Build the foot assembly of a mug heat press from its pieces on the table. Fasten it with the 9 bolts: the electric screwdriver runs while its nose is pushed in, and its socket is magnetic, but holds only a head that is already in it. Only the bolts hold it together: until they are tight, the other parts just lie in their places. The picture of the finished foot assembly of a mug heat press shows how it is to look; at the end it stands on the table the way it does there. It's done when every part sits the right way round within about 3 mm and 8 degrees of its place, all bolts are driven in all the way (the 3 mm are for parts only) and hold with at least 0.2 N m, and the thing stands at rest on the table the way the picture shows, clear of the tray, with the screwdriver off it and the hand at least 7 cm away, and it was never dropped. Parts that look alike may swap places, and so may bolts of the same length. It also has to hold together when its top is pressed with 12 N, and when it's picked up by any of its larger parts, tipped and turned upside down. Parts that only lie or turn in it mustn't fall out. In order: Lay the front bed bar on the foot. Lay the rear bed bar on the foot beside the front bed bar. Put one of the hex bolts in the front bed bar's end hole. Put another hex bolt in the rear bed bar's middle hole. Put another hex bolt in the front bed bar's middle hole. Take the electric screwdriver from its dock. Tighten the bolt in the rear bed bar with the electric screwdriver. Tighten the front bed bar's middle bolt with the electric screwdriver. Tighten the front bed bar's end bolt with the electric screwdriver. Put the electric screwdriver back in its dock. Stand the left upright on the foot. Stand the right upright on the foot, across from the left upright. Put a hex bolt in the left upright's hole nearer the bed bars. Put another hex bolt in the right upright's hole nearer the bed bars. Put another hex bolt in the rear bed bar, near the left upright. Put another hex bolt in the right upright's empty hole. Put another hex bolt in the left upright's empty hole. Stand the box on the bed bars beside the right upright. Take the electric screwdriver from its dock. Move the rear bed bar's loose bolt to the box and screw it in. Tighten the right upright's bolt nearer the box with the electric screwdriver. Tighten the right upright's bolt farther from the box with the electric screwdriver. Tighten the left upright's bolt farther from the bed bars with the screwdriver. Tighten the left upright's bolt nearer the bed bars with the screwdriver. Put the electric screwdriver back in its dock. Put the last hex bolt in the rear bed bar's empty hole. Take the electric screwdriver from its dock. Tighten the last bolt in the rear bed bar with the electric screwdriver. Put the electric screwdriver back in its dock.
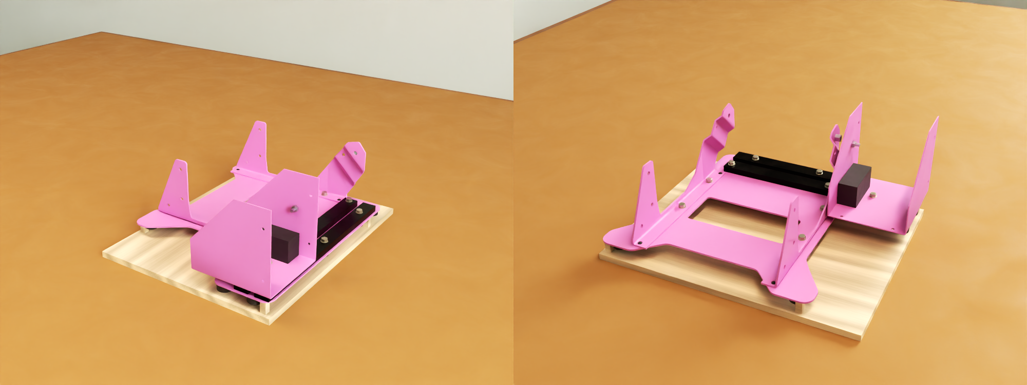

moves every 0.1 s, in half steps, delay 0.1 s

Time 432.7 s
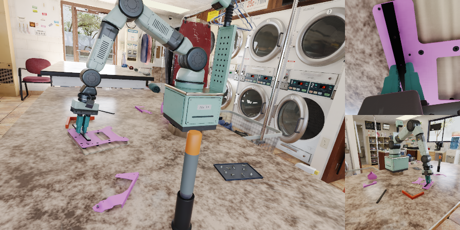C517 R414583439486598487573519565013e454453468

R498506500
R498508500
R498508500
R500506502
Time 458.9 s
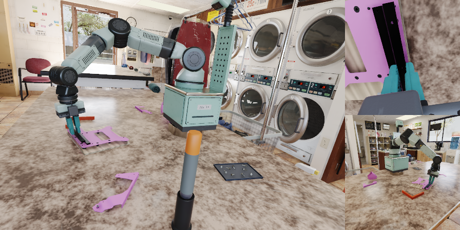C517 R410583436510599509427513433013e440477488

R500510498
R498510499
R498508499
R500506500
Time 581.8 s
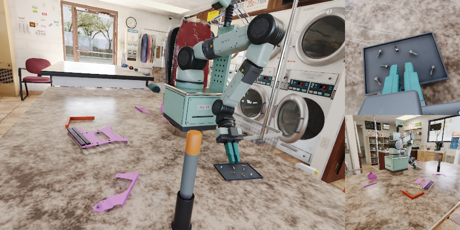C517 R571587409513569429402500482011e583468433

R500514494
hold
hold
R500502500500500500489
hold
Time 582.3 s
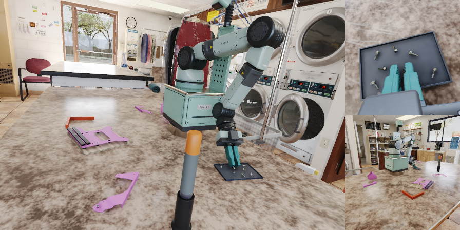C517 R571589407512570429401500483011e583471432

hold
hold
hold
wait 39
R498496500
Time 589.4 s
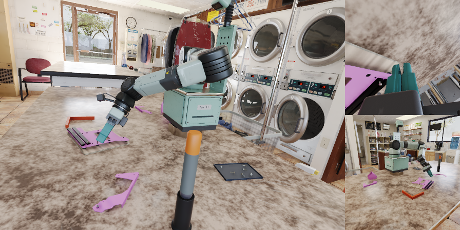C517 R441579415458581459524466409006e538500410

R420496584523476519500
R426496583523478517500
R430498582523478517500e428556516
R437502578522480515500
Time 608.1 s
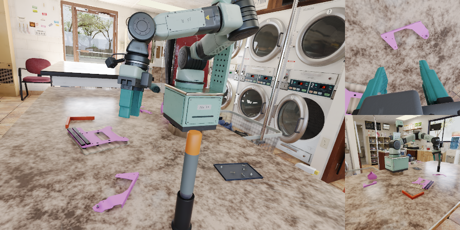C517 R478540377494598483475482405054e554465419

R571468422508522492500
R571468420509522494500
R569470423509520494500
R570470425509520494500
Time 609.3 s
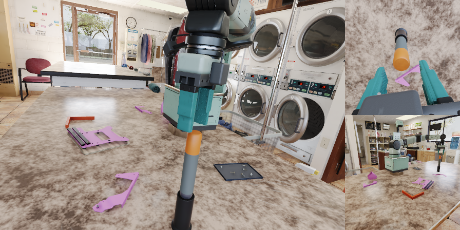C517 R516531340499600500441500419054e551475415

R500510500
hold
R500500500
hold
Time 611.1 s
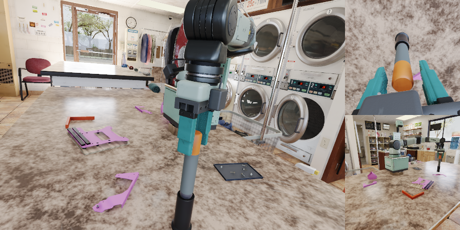C517 R517543340500600500441500419054e552481414

R500538500
R500530500
R500520500
R500510502
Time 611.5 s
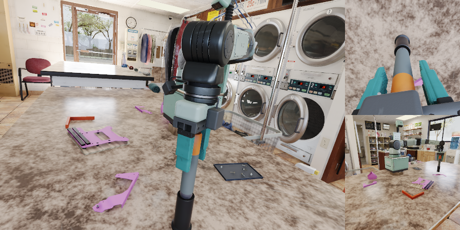C517 R517551340500600500441500419054e553486413

R500504502
hold
R500500500500500500460
R500500500500500500460
R500500500500500500460
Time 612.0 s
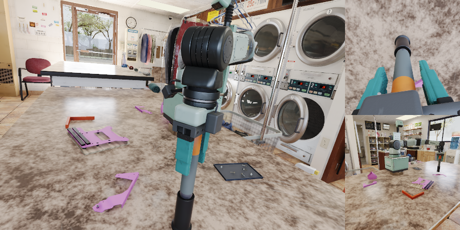C517 R518552340500600500441500419054e553486413

R500500500500500500460
R500500500500500500464
hold
hold
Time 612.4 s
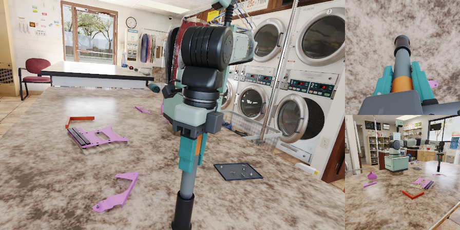C517 R517552340500600500441500419030e553486413

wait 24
R502486501
R502468501
R502448501
R499438502
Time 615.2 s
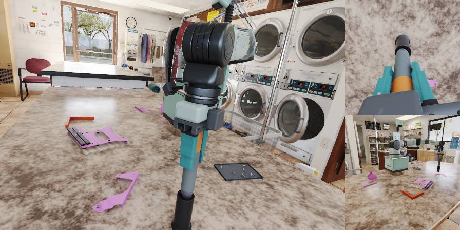C517 R518550340500600500441500419030e554485413

R498434500
R500436500
R500436498
R498434500
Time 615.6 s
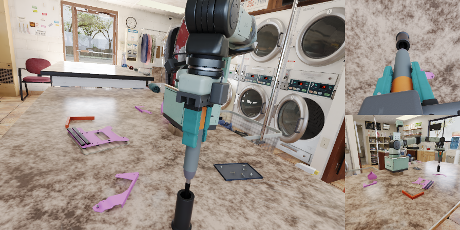C517 R518537340500600500441500419030e553478414

R487444507500502500500
R475456517500504500500
R452476537500508500500
R433490554500512500500
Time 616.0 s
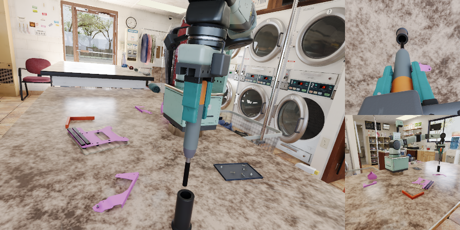C517 R515526342500600500440500420030e551473415

R420502566502514500500
R413504572502514500500e501492504
R417504571500514502500
R417504571500516502500
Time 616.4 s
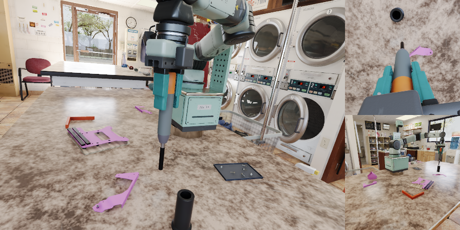C517 R500525354501600500433501426030e552469417

R418502568500518500500
R416504569502518500500
R415506573502518500500
R420508574500518500500
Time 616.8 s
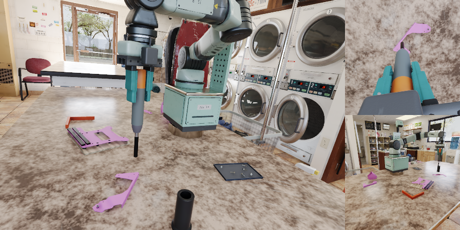C517 R482526369500600500424500435030e548467417

R419510578500518502500e466500494
R423512579500518502500
R425512577500518500500
R420508576500520500500
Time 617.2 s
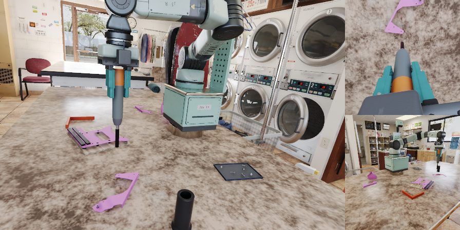C517 R466529384500600500417500445030e541466415

R421506571502520500500e441506494
R420506574500520500500
R420504574500520500500
R420502576500520500500
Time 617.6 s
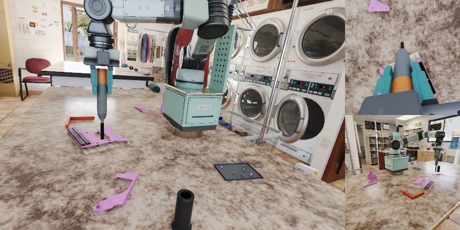C517 R449531400500600500410501457030e529466414

R422502575500520500500
R422504575500520500500e426508508
R419506578500520500500
R419510580500520500500
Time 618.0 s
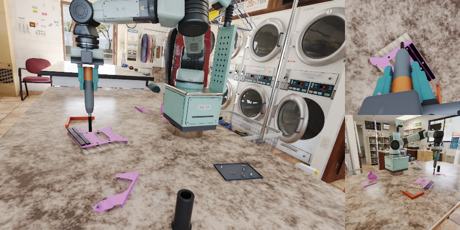C517 R433532416501600500404501471030e514466416

R422510575500518500500
R424512573500518500500
R441516554500512502500e438520518
R463522534500508502500
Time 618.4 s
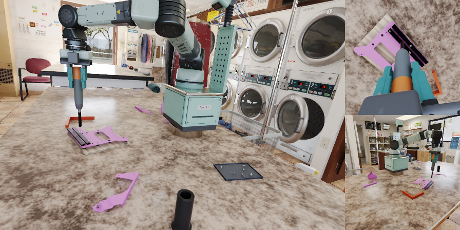C517 R416534431501600500401501484030e496468420

R485518512500504500500
R493506506
hold
hold
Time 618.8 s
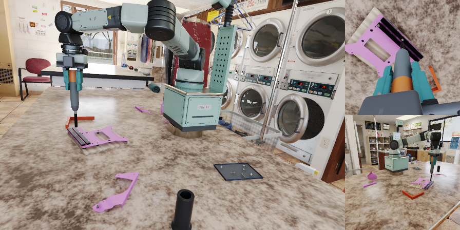C517 R411538436501600500401501488030e491471421

hold
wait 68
R500502500
R500504498
R500508498
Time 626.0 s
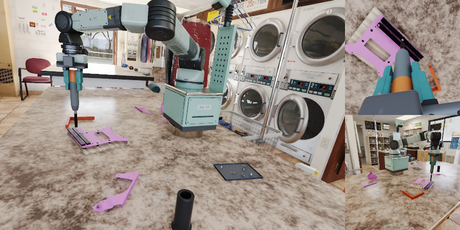C517 R411538436501600500401501488030e491471421

R500508498
R500510500
R500510498
R500510498
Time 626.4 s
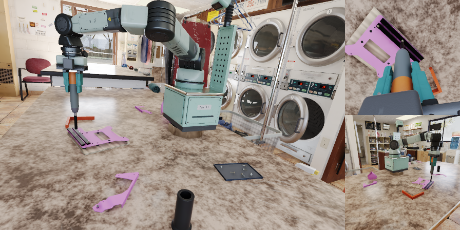C517 R411540435501600500401501488030e491472421

R500510498
R500510500
R500512500
R500510502
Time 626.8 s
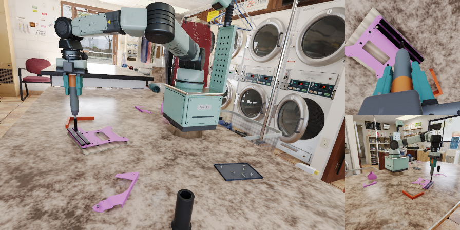C517 R411543435501600500401501488030e490474421

R500510502
R498508500
R498506499
R500504498
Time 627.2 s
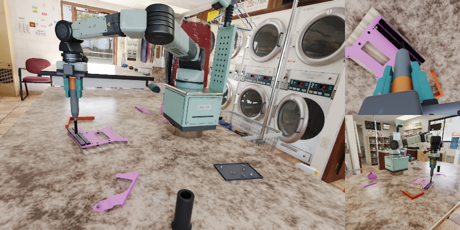C517 R411545435501600500401501488030e490475421

R500504498
R500506498
R500510498
R502510500
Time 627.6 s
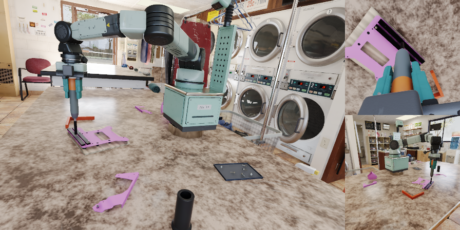C517 R411546435501600500401501488030e490475421

R502512500
hold
R502510500
hold
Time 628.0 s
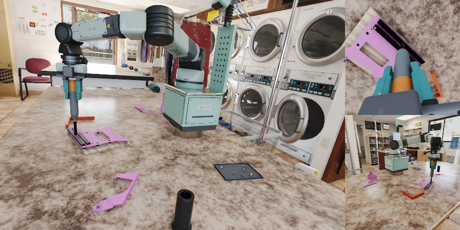C517 R411547435500600500401500488030e490476420

hold
hold
R503508497
hold
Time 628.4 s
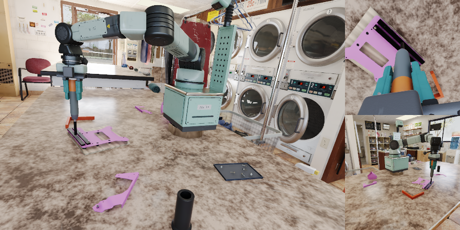C517 R411547435500600500401500488030e490476420

hold
R501508498
hold
R501508498
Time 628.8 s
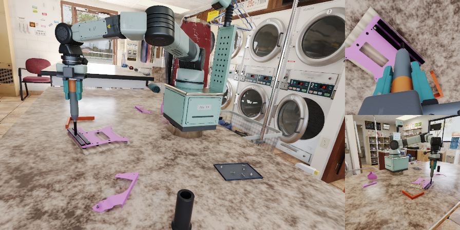C517 R411547435500600500401500488030e490476420

hold
hold
R502508500
hold
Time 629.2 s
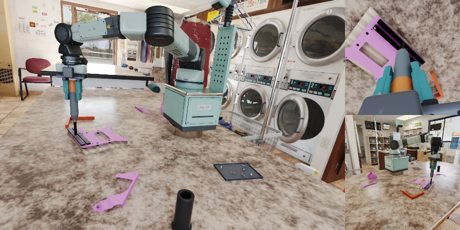C517 R411547435500600500401500488030e490476420

hold
hold
hold
R501508498
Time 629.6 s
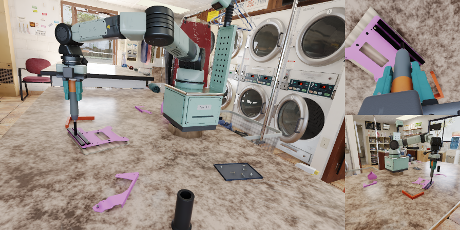C517 R411547435500600500401500488030e490476420

R501510498
hold
hold
hold
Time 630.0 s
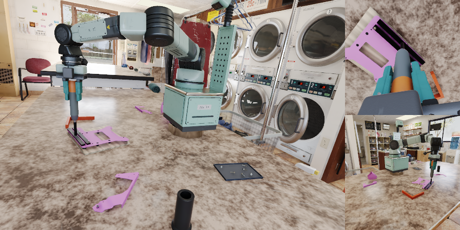C517 R411548435501600500401501488030e490476420

hold
hold
R502508500
hold
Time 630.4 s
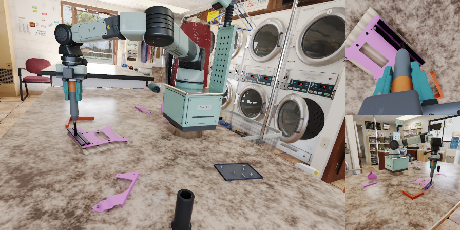C517 R411548435501600500401501488030e490476420

hold
hold
R501508498
hold
